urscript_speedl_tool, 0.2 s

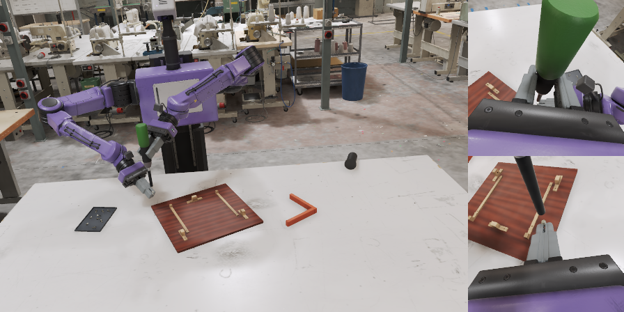R -351 715 1233, 65 58 -50, -61 0 -79, 2. L -337 549 1222, -50 49 -71, -82 -1 57, 31. Base. Camera 1562, -3 43 90, 100 7 0

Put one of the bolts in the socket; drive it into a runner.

speedl(in_tool([0.000, 0.000, 0.000, 0.00, 0.00, 0.00]), a=5) # right
rq_move(255) # right
speedl(in_tool([-0.020, 0.002, 0.009, 0.03, -0.02, 0.02]), a=5) # left
rq_move(255) # left
set_base([0.000, 0.000, 0.00])
